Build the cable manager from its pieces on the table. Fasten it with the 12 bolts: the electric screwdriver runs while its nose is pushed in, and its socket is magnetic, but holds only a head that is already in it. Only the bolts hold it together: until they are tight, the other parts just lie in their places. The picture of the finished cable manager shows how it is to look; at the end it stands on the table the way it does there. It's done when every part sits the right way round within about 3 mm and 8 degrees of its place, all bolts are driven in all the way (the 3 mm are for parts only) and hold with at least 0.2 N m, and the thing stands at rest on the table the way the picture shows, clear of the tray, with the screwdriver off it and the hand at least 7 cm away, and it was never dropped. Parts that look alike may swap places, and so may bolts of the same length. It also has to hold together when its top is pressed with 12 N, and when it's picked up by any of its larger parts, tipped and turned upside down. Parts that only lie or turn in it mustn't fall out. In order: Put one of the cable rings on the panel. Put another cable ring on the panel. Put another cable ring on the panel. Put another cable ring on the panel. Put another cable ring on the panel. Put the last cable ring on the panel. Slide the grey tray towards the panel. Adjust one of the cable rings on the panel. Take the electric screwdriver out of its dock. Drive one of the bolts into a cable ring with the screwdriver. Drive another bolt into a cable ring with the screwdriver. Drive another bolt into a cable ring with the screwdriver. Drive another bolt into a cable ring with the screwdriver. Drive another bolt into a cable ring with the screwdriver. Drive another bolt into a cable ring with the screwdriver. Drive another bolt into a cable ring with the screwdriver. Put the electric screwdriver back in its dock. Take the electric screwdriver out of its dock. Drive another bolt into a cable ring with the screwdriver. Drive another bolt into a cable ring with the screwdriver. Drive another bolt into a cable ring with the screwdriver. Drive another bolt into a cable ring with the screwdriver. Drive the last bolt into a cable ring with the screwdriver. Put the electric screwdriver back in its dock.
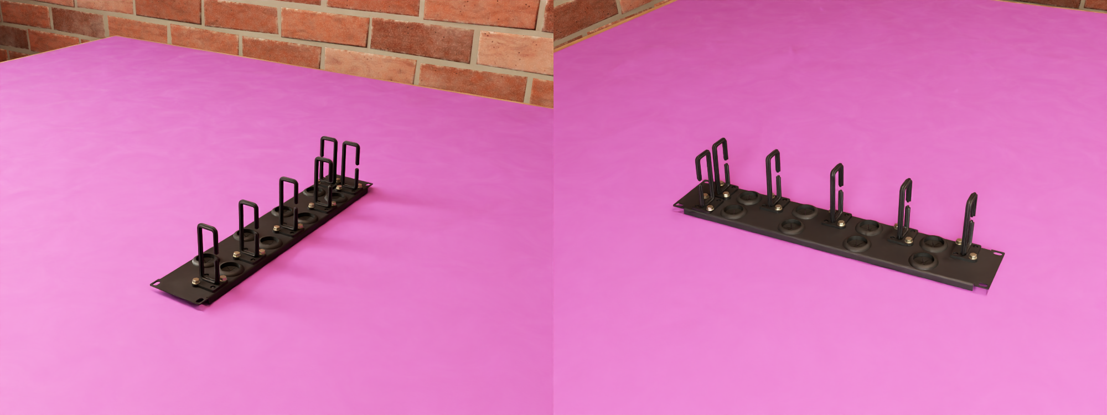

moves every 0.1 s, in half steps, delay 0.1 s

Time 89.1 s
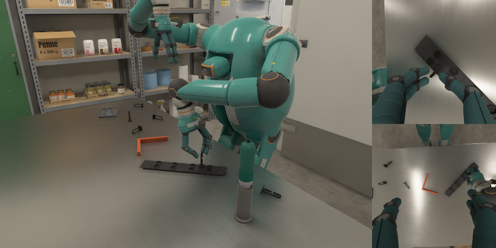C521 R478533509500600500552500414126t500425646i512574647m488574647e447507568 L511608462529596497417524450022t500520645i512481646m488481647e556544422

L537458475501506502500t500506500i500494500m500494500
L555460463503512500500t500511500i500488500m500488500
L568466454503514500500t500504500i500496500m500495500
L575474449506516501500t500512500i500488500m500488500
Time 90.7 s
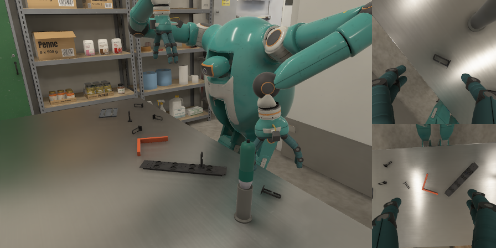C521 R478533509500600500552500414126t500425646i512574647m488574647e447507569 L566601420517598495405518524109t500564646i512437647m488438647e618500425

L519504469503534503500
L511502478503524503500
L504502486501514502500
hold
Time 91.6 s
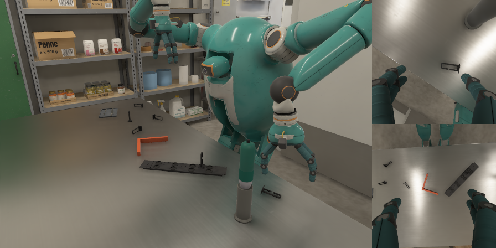C521 R478533509500600500552500414126t500425646i512574647m488574647e447507569 L570602414513599494413515547109t500564646i512437647m488438647e620497427

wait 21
L500506500
L501516502
L501528502
L501536502
L503540503
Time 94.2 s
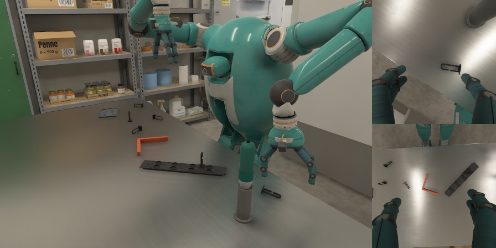C521 R478533509500600500552500414126t500425646i512574647m488574647e447507569 L570605414513599494413515547109t500564646i512437647m488438647e619500425

L502540506
L501534504
L500524500
L498512501
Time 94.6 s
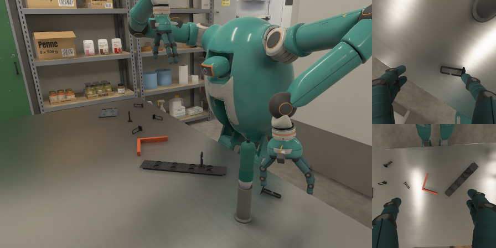C521 R478533509500600500552500414126t500425646i512574647m488574647e447507569 L570614415513599494413515547109t500564646i512437647m488438647e617506423

L498506504
L495508504t500501500
L493506504
L491506505
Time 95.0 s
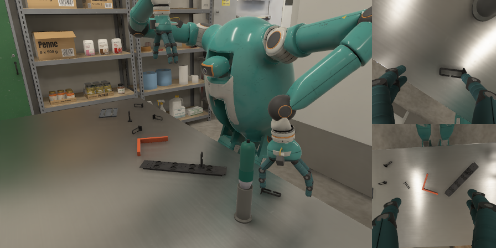C521 R478533509500600500552500414126t500425646i512574647m488574647e447507569 L569615415512599494413514547109t500564646i512437647m488438647e617506423

L492508506
L494508505
L493504504t500498500
L490504503
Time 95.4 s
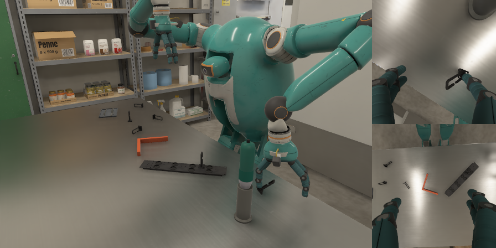C521 R478534509500600500552500414126t500425646i512574647m488574647e447507569 L568616416513599494413514547111t500565646i512437647m488438647e616509422

L490504503
L491506505
L491508505
L493508504
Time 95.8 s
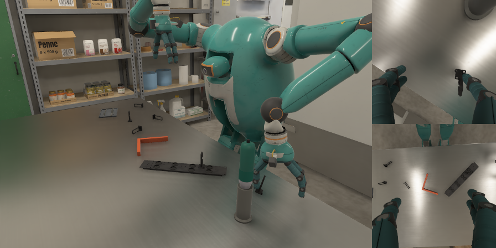C521 R478533509500600500552500414126t500425646i512574647m488574647e447507569 L566617417513599494413515547110t500564645i512437647m488438647e615511421

L494506502
L494506502
L497508503
L498506501
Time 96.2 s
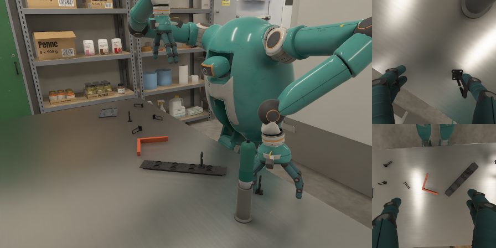C521 R478533509500600500552500414126t500425646i512574647m488574647e447507569 L564618418513599494413515547110t500564645i512437647m488438647e614513420

L498500501
L496486501
L493468501t500495500i500504500m500504500
L493446504500498500500
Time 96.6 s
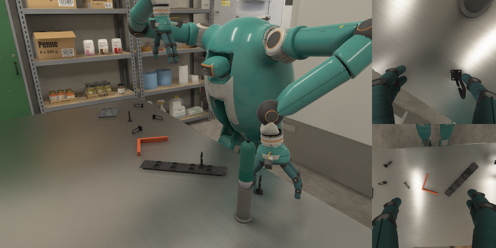C521 R478533509500600500552500414126t500425646i512574647m488574647e447507569 L563618418513599494413515547110t500564645i512437647m488438647e614513420

L494430508498494501500t500491500i500509500m500508500
L492422509498486501500t500490500i500512500m500511500
L486424509497476503500i500512500m500511500
L482438510497462503500t500494500i500512500m500511500
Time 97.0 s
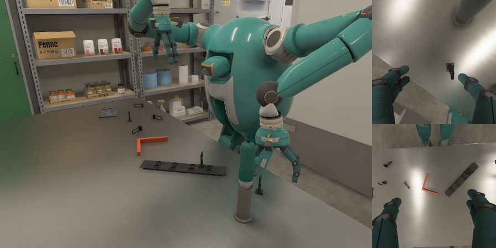C521 R478533509500600500552500414126t500425646i512574647m488574647e447507569 L562604419513599493411514542093t500555645i512446647m488445647e616504423

L479458512495454504500t500495500i500512500m500511500
L476482512494450505500t500494500i500512500m500511500
L473502512495448507500t500493500i500512500m500512500
L470520514497454505500t500492500i500512500m500512500
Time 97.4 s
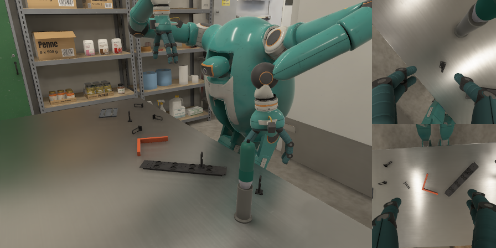C521 R478533509500600500552500414126t500425646i512574647m488574647e447507569 L557595422512599493401512507069t500547645i512462647m488460647e616503423

L471530516497464503500t500492500i500512500m500512500e473536480
L479528512497476503500t500489500i500512500m500512500
L488520510498488501500t500488500i500511500m500512500
L494508505498494501500t500488500i500506500m500506500
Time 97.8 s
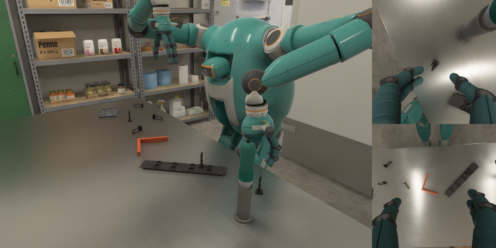C521 R478534509500600501552500414126t500425646i512574647m488574647e446508568 L552600424511599494402510484048t500538645i512474647m488472647e612508420

Lt500488500i500504500m500505500
Lt500497500
Lt500493498i500508498m500508498
Lt500486495i500513496m500514496
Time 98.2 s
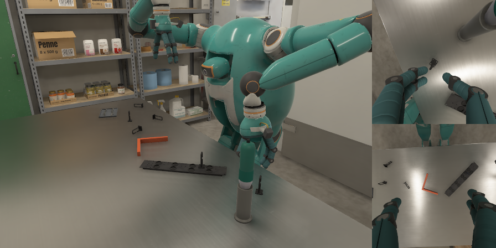C521 R478533509500600500552500414126t500425646i512574647m488574647e447507568 L551601425511599494402509481028t500525645i512481647m488480647e611510420

Lt500482493i500514494m500515494
Lt500488496i500508497m500509497
Lt500506504i500490503m500490503
hold
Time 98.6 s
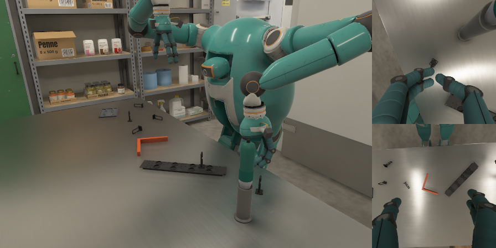C521 R478533509500600500552500414126t500425646i512574647m488574647e447507568 L551601425511599494402509481000t500509640i512494642m488494642e611510420

hold
hold
hold
hold
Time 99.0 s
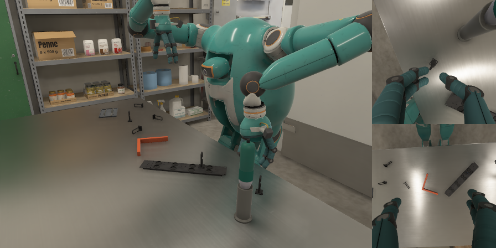C521 R478533509500600500552500414126t500425646i512574647m488574647e447507568 L551601425511599494402509481021t500520645i512481646m488481647e611510420

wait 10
L503506500500494500500
L506514501500488500500
L508524501500480500500
L511530501500474500500
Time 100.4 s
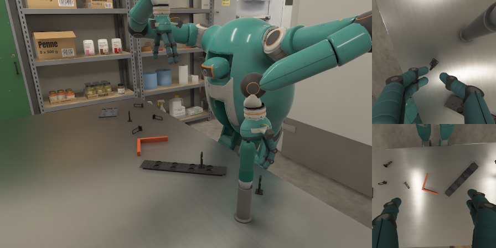C521 R478533509500600500552500414126t500425646i512574647m488574647e447507568 L552602425511599494403509477021t500520645i512481646m488481647e611510420

L508532501500478500500
L504528499498486501500
L503522497500492500500
L502514499
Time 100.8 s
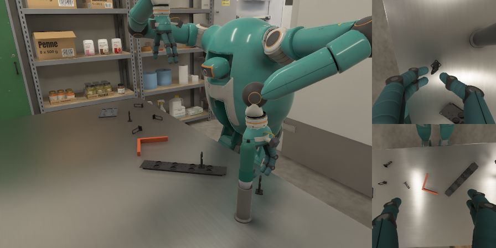C521 R478533509500600500552500414126t500425646i512574647m488574647e447507568 L553609425512599495408509462021t500520645i512481646m488481647e610514419

L500508500
hold
hold
Lt500495500i500504500m500505500
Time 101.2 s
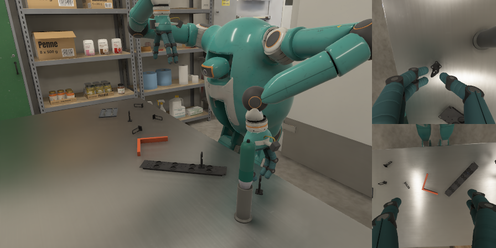C521 R478533509500600500552500414126t500425646i512574647m488574647e447507568 L553611425512599496408509461021t500520645i512481646m488481647e610514419

hold
Lt500495500i500504500m500505500
Lt500499500i500501500m500501500
Lt500496499i500503499m500503499
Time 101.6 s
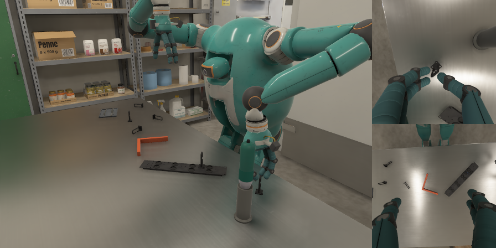C521 R478533509500600500552500414126t500425646i512574647m488574647e447507568 L553611425512599496408509461012t500515645i512485646m488486647e610514419

Lt500495498i500504499m500504499
Lt500496499i500503499m500503499
Lm500503499
Lt500498500i500502500
hold
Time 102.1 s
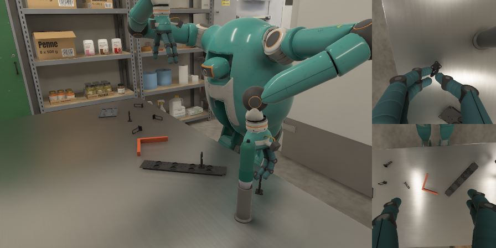C521 R478533509500600500552500414126t500425646i512574647m488574647e447507568 L553611425512599496408509461005t500511644i512488645m488489646e610514419

Lm500501500
Lt500499500i500502500m500502500
Lt500499500
hold
Lt500498500m500501500
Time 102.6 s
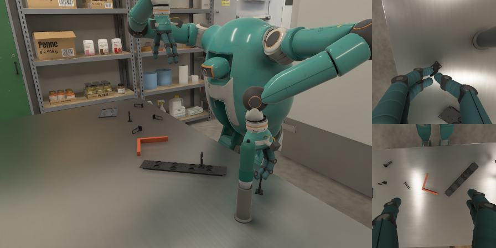C521 R478533509500600500552500414126t500425646i512574647m488574647e447507568 L553611425512599496408509461001t500509644i512490646m488492645e610514419

L500498500i500502500m500501500
L500494500t500498499
L498486501m500502500
L498480501t500498499i500502499
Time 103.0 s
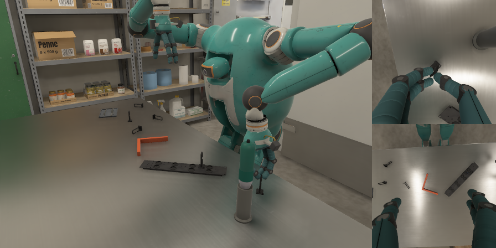C521 R478533509500600500552500414126t500425646i512574647m488574647e447507568 L553610425512599496408509461000t500508644i512491646m488492645e610514419

L500476500
L502478499
L500484500i500502499
L501492502
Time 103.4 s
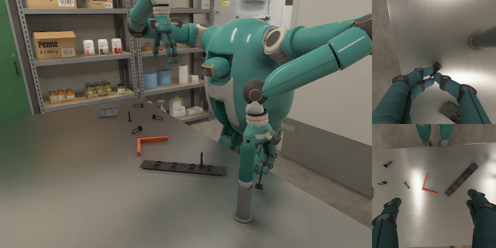C521 R478533509500600500552500414126t500425646i512574647m488574647e447507568 L553606425512599496408509461000t500507644i512491646m488494645e611511419

L500496500
hold
hold
hold
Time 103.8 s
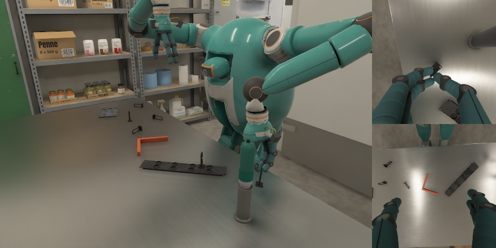C521 R478533509500600500552500414126t500425646i512574647m488574647e447507568 L553604425512599496408509461000t500507644i512491646m488494645e612510420

Lt500499500
hold
hold
hold
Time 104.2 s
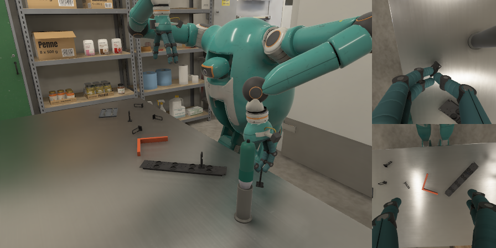C521 R478533509500600500552500414126t500425646i512574647m488574647e447507568 L553604425512599496408509461000t500507644i512491646m488494645e612510420

Lt500498499
hold
hold
hold
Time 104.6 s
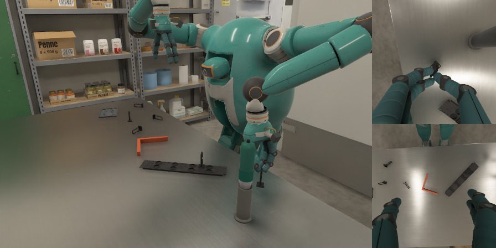C521 R478533509500600500552500414126t500425646i512574647m488574647e447507568 L553604425512599496408509461000t500507644i512491646m488494645e612510420

hold
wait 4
Li500503500
hold
Li500503499
